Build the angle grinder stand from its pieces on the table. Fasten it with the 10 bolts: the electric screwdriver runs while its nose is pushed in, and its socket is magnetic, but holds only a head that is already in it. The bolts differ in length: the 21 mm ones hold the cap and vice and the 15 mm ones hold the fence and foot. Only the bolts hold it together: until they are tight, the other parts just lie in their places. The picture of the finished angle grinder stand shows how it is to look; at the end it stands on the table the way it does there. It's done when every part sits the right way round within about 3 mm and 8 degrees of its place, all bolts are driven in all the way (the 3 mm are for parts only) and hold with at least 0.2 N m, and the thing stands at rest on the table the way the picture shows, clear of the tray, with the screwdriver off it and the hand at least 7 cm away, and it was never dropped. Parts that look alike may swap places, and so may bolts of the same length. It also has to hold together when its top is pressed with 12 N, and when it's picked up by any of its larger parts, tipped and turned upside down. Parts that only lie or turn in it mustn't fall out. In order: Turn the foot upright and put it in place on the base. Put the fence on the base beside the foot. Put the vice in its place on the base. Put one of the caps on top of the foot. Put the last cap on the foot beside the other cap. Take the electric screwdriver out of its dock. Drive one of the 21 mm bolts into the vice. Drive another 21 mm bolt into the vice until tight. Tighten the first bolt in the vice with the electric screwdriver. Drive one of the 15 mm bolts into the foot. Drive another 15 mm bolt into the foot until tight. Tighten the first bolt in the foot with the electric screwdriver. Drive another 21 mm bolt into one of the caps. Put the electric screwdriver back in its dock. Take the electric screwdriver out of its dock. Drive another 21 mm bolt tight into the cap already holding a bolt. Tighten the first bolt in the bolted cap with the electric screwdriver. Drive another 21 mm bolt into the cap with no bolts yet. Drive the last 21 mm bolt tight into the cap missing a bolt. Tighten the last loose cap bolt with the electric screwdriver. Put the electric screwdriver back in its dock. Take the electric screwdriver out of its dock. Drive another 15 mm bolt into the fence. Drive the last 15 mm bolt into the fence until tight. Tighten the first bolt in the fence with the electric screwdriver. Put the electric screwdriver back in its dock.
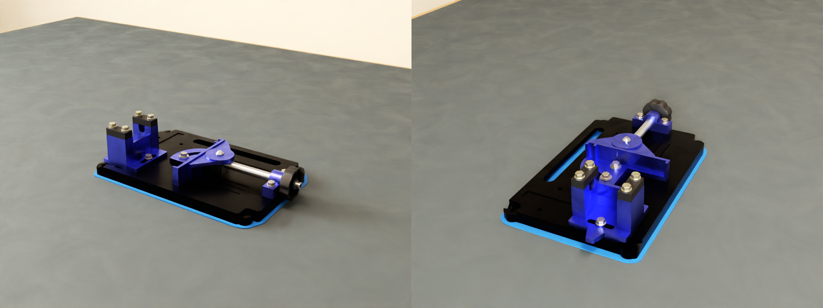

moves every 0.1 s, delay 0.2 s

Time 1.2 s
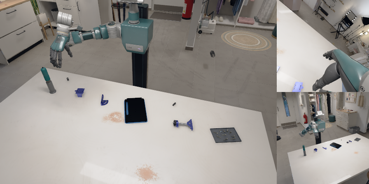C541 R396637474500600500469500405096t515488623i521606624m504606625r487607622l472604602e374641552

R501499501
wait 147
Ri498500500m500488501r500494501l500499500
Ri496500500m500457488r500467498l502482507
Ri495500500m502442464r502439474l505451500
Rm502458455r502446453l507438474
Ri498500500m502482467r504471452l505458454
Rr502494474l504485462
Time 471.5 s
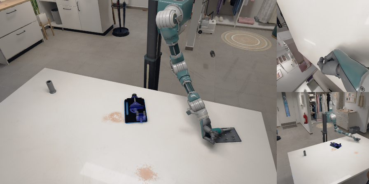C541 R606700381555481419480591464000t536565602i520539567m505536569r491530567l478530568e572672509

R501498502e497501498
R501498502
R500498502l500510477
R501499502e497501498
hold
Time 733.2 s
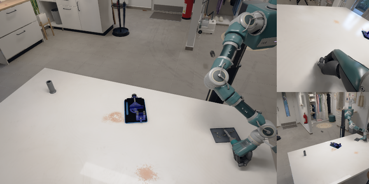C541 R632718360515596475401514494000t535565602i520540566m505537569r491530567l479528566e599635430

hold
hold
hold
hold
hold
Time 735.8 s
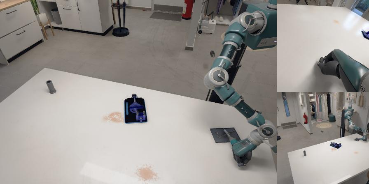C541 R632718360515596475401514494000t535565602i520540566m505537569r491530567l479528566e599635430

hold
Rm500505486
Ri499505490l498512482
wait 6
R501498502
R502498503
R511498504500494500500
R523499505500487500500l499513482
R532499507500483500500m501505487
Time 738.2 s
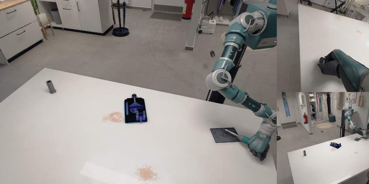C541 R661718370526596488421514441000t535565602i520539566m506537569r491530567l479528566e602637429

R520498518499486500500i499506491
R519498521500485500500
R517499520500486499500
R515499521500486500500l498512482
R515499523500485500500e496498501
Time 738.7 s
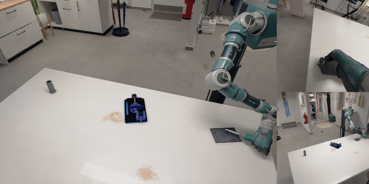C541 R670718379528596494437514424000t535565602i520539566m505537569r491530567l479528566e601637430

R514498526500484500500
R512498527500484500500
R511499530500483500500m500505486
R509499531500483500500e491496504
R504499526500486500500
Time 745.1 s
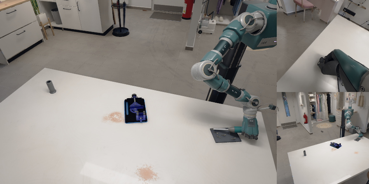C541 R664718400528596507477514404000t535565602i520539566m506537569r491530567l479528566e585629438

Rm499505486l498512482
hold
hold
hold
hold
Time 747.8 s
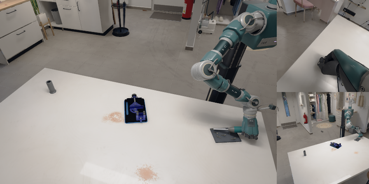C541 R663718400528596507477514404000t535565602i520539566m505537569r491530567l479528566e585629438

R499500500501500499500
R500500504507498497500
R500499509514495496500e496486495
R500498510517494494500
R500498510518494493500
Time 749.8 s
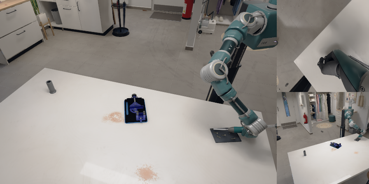C541 R664708415528531591522590462000t535565602i520539566m505537569r491530567l479528566e593624427

R498500500493503502500
R502498499m500506487
R504496498498502501500
R505493501
R506491505e497493499
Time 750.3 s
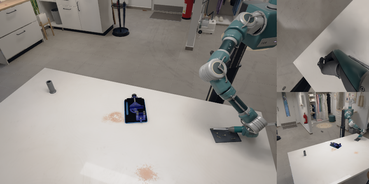C541 R664708414530537588520587456000t535565602i520539566m505537569r491530567l479529566e591622428

R505493508l499512482
R505495508
R503497507499500501500
R503498506
Ri499506491
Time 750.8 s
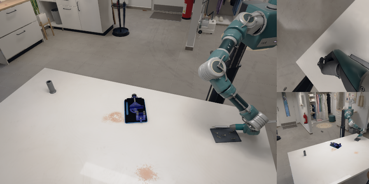C541 R666705417531538587520587455000t535565602i520539566m505537569r491530567l479529566e590621428

hold
hold
Rr498510484
R501499501499500502500
hold
hold
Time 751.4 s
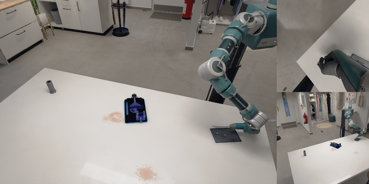C541 R667705418531538587520587455000t535565602i520539566m505537569r491530566l479529566e590621428

hold
hold
Rr499511485
hold
Rl498512482
hold
hold
hold
Rm500505486l499512482
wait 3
Rr499511485
hold
hold
Ri500506491l499512481
hold
hold
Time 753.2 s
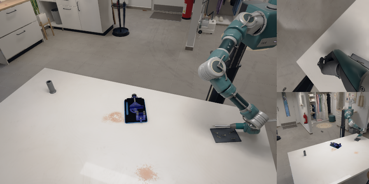C541 R667705418531538587520587455000t535565602i520539566m505537569r491530566l479528565e590620428

hold
hold
hold
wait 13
Ri499506492r499511486
hold
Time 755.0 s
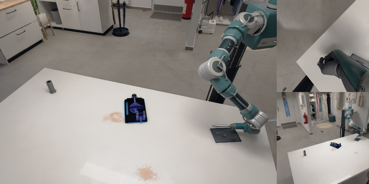C541 R667705418531538587520587455000t535565602i520539566m505537569r491530567l479528565e590620428

hold
Rl499513482
hold
hold
hold
hold
hold
hold
Rl498512482
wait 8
Ri500506491
Rl499513482
hold
Rr498510485
hold
hold
hold
hold
hold
hold
R500496501r499511485
R501490501
R499481495499503501500
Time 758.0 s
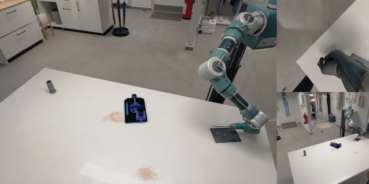C541 R667705418531538587520587455000t535565602i520540566m506537569r491530567l479528566e590620428

R496474485498509500500
R490471477498515500500
R483471474498518500500
R477473473497519500500
R472474473497519500500e477481518
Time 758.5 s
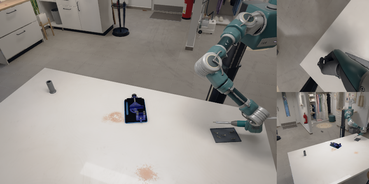C541 R664693409546539580512586450000t535565602i520540566m506537569r491530567l479528566e582614432

R469476475497519500500
R465479478497520501500
R461481480497520501500
R457483482497520501500
R454484483497519502500l498512482
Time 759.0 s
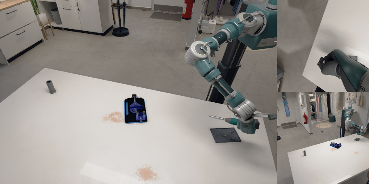C541 R648682396570543557495583445000t535565602i520540566m506537569r491530567l479528566e570605443

R452485484497519502500
R451484484496519503500
R451485486496519503500
R450486488496518503500
R450487491496518503500
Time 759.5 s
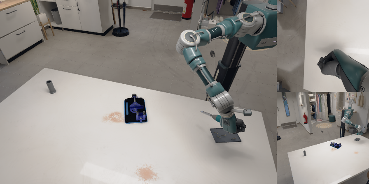C541 R626676387583546531476580445000t535565602i520540566m506537569r491530567l479528565e563599455

R449488493496517503500
R449488496496517503500
R449487497496517504500
R449487500496517504500l499513482
R449487502495517504500
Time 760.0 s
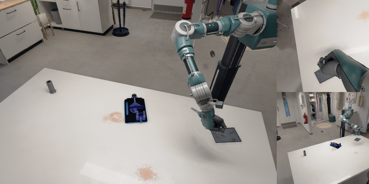C541 R597669381586551498455574450000t535565602i520540566m506537569r491530567l479528565e558591470

R449487504495517504500
R449486505495516505500e497492522
R448486507495516505500
R449486508494516505500i499506491
R450487510494516505500
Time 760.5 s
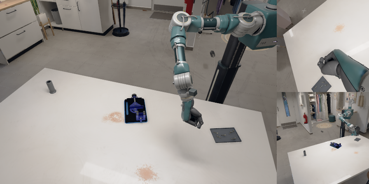C541 R570663381578554469438566458000t535565602i520540566m506537569r491530567l479528566e556585482

R452487512494516506500
R452486513494516506500m499505487
R452486515493516506500
R452486517493516507500
R453486519492516507500
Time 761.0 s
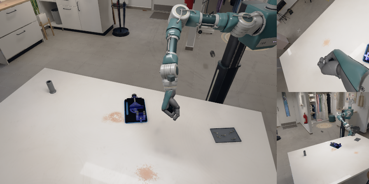C541 R544657385561554442422556470000t535565602i520540566m505537569r491530567l479528565e556580493

R455487520492516508500
R457488522492516508500
R460487525491515509500
R463487526491515509500m500505487
R467488527491515509500
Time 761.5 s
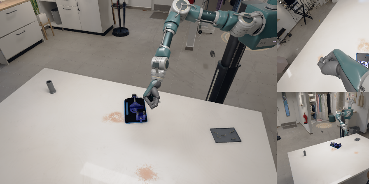C541 R520651395535549421410541485000t535565602i520540566m505537569r491530567l479528565e558574500

R470490526490514509500l498512482
R473491526490513510500
R477494527490513511500
R482497528490512512500
R487501527489511512500m501505486r499511485
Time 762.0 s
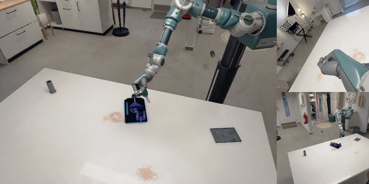C541 R503646408508537407403524501000t535565602i520539566m505537569r491530566l479528565e560566499

R491503525489511512500
R496508524489511512500
R502513524489510513500l499513482
R507519520491507511500
R508523513494505508500
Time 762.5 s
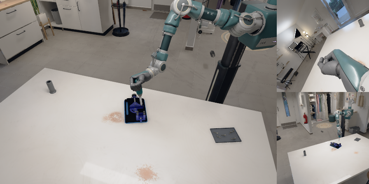C541 R498649421484516403402505517000t535565602i520540566m506537568r491530566l479528565e558573496

R506523505496502505500m500505487
R503520501
R502516500
R502513501
R502509501501501499500
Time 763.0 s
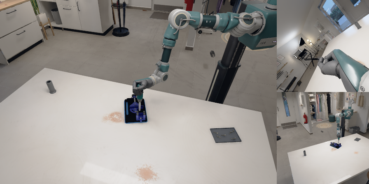C541 R500659424480507402402498520000t535565602i520540566m506537568r491530566l479528565e556583486

hold
hold
hold
R501498500501500499500m499505487
hold
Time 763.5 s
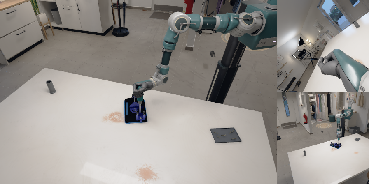C541 R500662424479508403402499521000t535565602i520540566m506537568r491530566l479528565e556585484

hold
hold
hold
hold
Rm500505487
Rl499513483
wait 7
Rm501505487
R502499501i500506491
R503500501l498512482
R503501501502500500500
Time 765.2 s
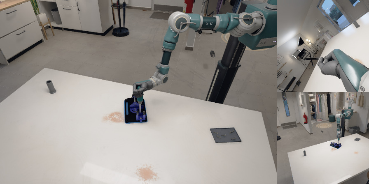C541 R500662424479508403402500521000t535565602i520540566m506537568r491530566l479529566e556585484

R503502500
R502501500m500505487e500504489
R502501501e501504488
R501501501
R502503501
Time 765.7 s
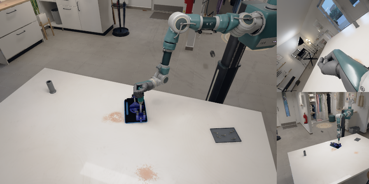C541 R501663424479509403402499521000t535565602i520540566m506537568r491530566l479528565e556585482

R501499500l499513483
Rm499505487
hold
R502499500
hold
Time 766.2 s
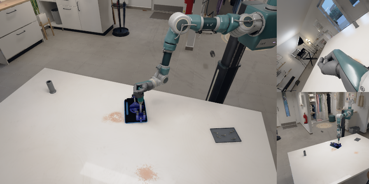C541 R501663425479510403402499521000t535565602i520540566m505537568r491530566l479529566e556585481

hold
hold
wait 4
Rm500505487
hold
hold
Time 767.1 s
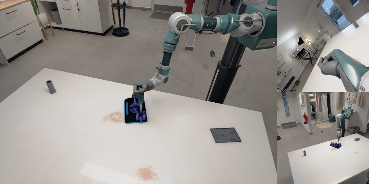C541 R501663425479510403402499521000t535565602i520540566m505537568r491530566l479528565e556585481

Rl498512482
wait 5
R501499498
R501499497499500500500
R502499498
R503499501
Ri499506492l499513482
R502498503
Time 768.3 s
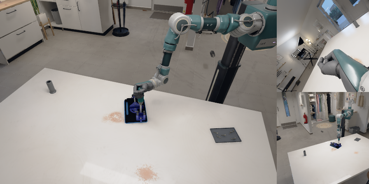C541 R501664424479509403402499521000t535565602i520540566m505537568r491530566l479528565e556586481

R500499503
R498500501501500500500
R498500499
R500500498
R503500498
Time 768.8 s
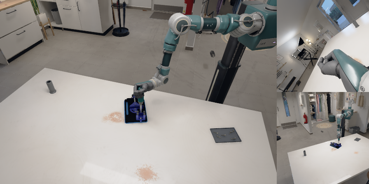C541 R501664424479508403402499521000t535565602i520540566m505537569r491530566l479528565e556586480

R504500499
R505500501
R503500503
R501500504
R499500503i499506491
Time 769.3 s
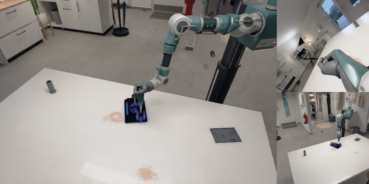C541 R502665424479509403402499521000t535565602i520540566m505537569r491530566l479528565e556586480

R499500501
R500500499
hold
hold
Rm501505487
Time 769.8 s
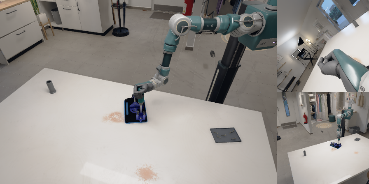C541 R501665424479509403402500521000t535565602i520540566m505537568r491530566l479528565e556587480

hold
Re502504485
hold
hold
Rm500505487l498512483
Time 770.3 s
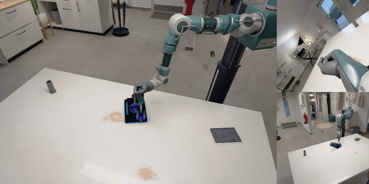C541 R501665424479509403402500521000t535565602i520540566m506537568r491530566l479528565e556586480

R501498501
R501497501
hold
R500497500
R500499500m500505487
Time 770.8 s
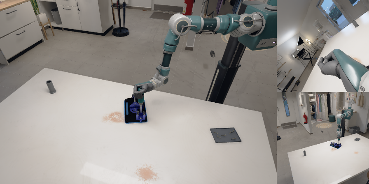C541 R501665424479509403402500521000t535565602i520540566m506537568r491530566l479528565e556586480

R500501500
R500502500
R501501500
Rm499505487
R502501501l499513482
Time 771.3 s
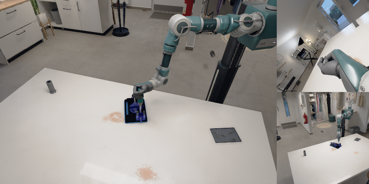C541 R500665424479508403402499521000t535565602i520540566m506537568r491530566l479528565e556587479

R501498500
hold
hold
hold
Rm500505487
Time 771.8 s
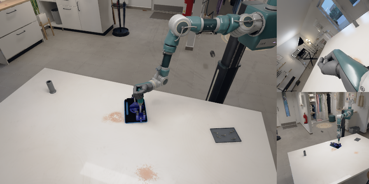C541 R500665424479509403402499521000t535565602i520540566m505537569r491530566l479528565e556587479

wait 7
Rm501505487
hold
hold
hold
hold
hold
Rm500505487
hold
hold
Ri500506491
hold
hold
R502499501
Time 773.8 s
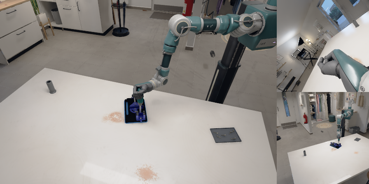C541 R500665424479508403402499521000t535565602i520540566m506537568r491530566l479528565e556587479

R502500500
R501500500m499505487l499513483
R501499500
R503498500
R503499501
R502499503
R501499503500500500500
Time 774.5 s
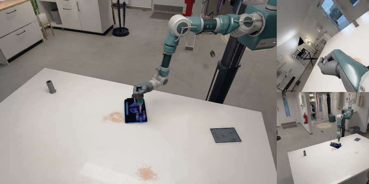C541 R501665424479509403402499521000t535565602i520540566m505537569r491530566l479529566e556587479

R499499502
R498499500m500505487l498512482
R499499498
R501499497
R503499498
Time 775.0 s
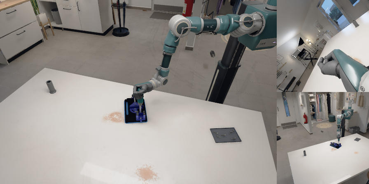C541 R500665424479508403402500521000t535565602i520540566m505537568r491530566l479528565e556588479

R504499500
R504499501
R503499503
R501499504
R499499502
